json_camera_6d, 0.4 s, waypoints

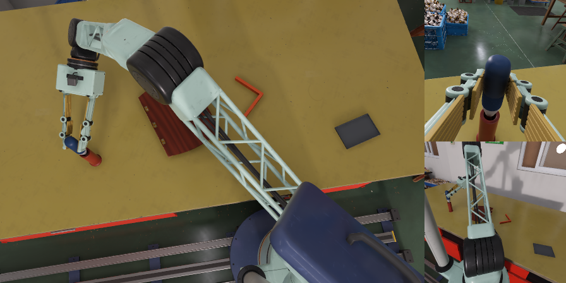R -443 4 1081, -17 97 18, -98 -19 7, 35. Base. Camera 1235, -1 -30 -95
{"arm": {"position": [-0.443, 0.004, 1.081], "rotation": [-0.100, 0.168, -0.981, -0.980, -0.188, 0.068], "gripper": 0.035}, "base": [0.000, 0.000, 0.000]}

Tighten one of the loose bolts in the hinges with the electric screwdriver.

{"arm": {"position": [-0.444, -0.020, 1.002], "rotation": [-0.098, 0.168, -0.981, -0.980, -0.188, 0.066], "gripper": 0.026}, "base": [0.000, 0.000, 0.000]}
